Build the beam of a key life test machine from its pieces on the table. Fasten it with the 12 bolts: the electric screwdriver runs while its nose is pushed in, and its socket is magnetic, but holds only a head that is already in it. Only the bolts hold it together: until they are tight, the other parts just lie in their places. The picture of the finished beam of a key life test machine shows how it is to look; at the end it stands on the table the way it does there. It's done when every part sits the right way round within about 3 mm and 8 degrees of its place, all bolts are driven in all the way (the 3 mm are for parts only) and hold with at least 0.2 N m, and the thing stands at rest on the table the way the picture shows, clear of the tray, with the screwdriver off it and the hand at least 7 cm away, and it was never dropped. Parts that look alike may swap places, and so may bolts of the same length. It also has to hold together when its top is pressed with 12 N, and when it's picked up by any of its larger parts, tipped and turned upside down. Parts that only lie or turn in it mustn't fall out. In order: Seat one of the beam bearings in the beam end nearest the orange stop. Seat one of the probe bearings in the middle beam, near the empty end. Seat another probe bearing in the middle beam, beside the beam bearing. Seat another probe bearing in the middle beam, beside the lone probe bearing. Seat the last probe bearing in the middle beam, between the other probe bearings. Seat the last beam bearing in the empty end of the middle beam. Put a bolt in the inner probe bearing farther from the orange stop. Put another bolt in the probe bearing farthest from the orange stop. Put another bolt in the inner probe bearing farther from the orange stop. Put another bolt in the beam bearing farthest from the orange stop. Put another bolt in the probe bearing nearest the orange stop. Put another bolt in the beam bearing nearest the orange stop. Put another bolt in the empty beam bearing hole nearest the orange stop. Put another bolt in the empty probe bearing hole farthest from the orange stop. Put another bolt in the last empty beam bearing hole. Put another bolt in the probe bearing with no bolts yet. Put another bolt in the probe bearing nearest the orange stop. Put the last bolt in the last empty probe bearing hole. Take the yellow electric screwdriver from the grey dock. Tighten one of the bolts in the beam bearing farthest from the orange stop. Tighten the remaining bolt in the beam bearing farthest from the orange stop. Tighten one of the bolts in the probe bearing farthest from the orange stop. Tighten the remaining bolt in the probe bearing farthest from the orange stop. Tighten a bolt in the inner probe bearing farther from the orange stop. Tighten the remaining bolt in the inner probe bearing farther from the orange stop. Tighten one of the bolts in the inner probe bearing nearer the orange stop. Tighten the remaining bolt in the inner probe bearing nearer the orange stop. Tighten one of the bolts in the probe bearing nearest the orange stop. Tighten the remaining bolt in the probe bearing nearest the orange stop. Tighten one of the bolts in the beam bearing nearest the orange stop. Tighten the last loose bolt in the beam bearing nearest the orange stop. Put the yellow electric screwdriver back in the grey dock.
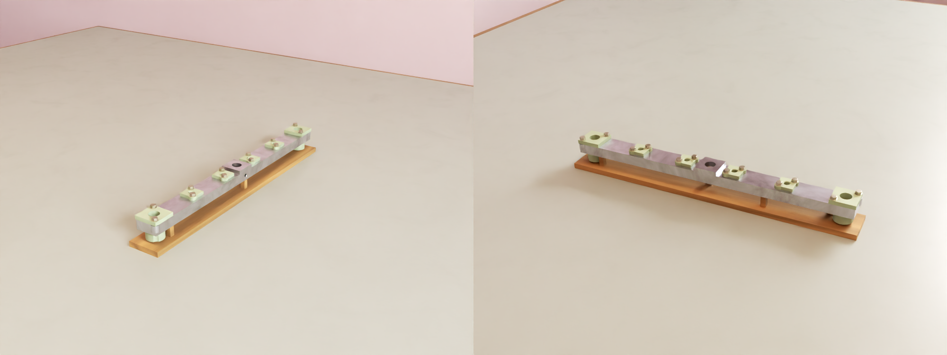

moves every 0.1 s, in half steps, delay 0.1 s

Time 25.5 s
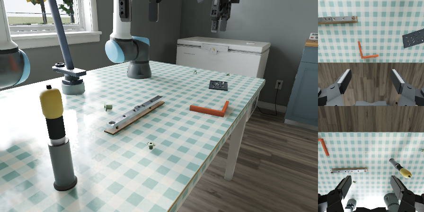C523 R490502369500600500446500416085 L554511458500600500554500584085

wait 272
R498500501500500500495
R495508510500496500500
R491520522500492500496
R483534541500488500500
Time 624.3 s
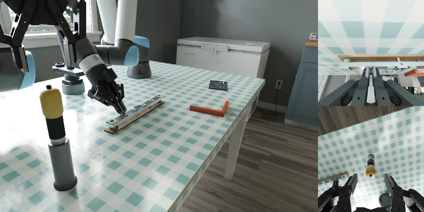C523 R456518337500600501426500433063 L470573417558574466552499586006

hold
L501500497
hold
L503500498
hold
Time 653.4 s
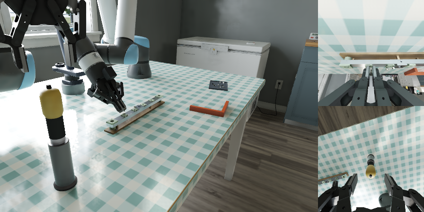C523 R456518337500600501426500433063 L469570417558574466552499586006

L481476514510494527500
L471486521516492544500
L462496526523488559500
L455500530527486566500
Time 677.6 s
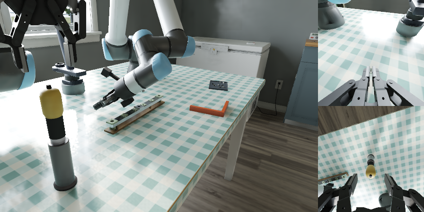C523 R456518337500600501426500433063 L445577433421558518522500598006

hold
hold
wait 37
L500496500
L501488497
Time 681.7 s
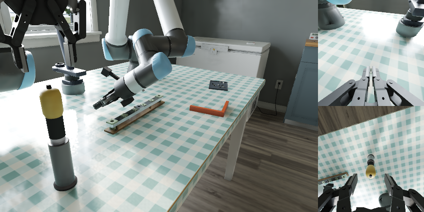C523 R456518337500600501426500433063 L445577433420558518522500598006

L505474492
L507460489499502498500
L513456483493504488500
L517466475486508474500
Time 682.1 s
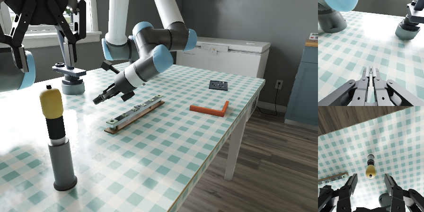C523 R456518337500600501426500433063 L447569431423561517523502597006

L519478467480514461500
L520486461474518448500
L523492457469518439500
L525492456465518437500
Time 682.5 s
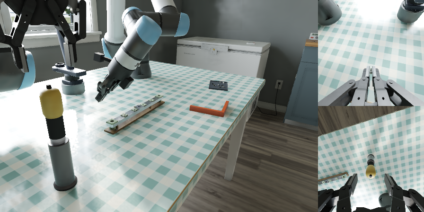C523 R456518337500600501426500433063 L451565424447584513535508593006

L526492455464520435500
L525490454464520435500
L525490454465518437500
L526488455465518437500
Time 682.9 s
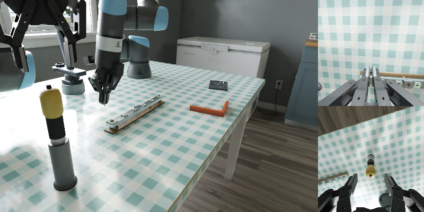C523 R456518337500600501426500433063 L457563414491599494553510584006

L525492461469516444500
L519502469476512454500
L510516482484508467500
L505526492492506484500
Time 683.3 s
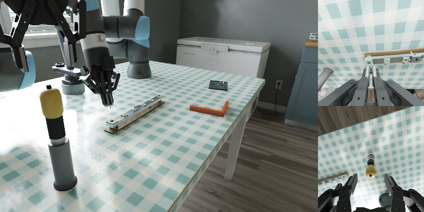C523 R456518337500600501426500433063 L462563406527592473565504576006

L503532498497502495500
L503530501
L503520501
L501512502
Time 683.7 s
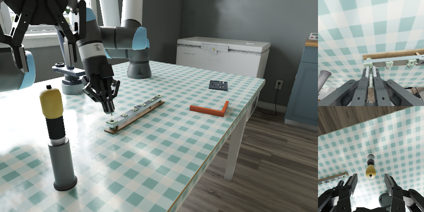C523 R456518337500600501426500433063 L462568405529591471565503576006

hold
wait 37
L500502500
L500504500
L497506499
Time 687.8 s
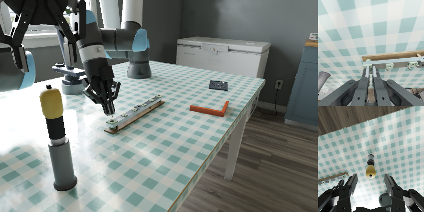C523 R456518337500600501426500433063 L462569406529591471565503576006

L497506499
L500506500
L500506500
L498506501
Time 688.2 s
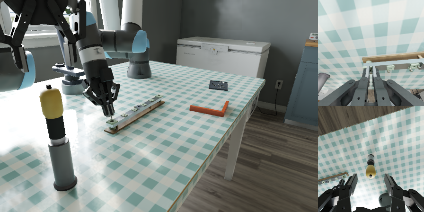C523 R456518337500600501426500433063 L462571405529591471565503576006

L498506501
L501506502
L502504499
L502504499
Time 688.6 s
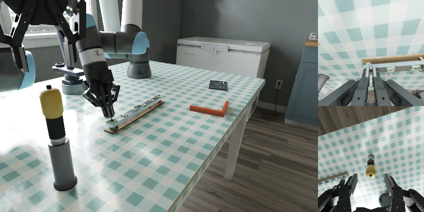C523 R456518337500600501426500433063 L462572406529591471565503576006

hold
hold
L502502499
L502504499
L500500500
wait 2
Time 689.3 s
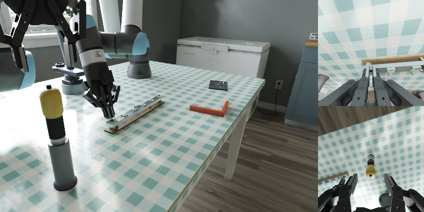C523 R456518337500600501426500433063 L462573405529591471565503576006

hold
hold
hold
hold
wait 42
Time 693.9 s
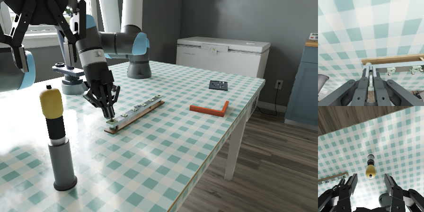C523 R456518337500600501426500433063 L462573405529591471565503576006

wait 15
L501502502
hold
L499504503
L498504501
hold
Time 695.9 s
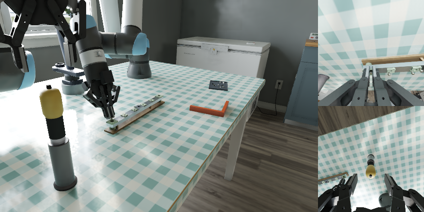C523 R456518337500600501426500433063 L462573406529591470565504576006

L500502500
L503502501
L503502501500500500500
hold
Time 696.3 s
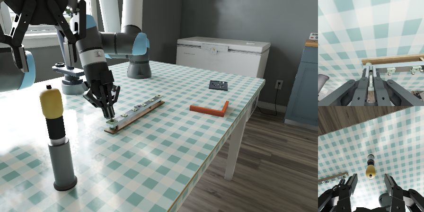C523 R456518337500600501426500433063 L462573406529591471566504575006

L502502503
L499502503
hold
L500502500
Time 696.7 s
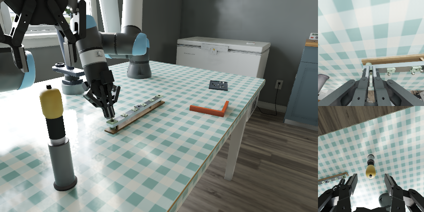C523 R456518337500600501426500433063 L462573406529591470565504576006

hold
L502502499500500500514
L502502499500500500505
hold
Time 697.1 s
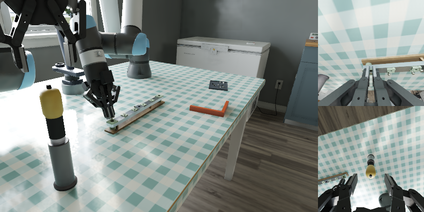C523 R456518337500600501426500433063 L462573406529591470565503576017

hold
L499498498
L497496499
L498490501
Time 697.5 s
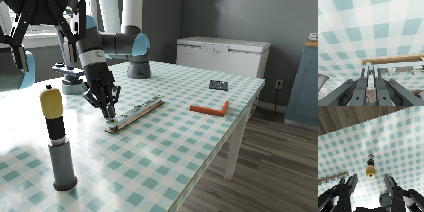C523 R456518337500600501426500433063 L462573405529591471565503576011

L500480500
L504472502
L514466515501498502500
L529470531502494503500
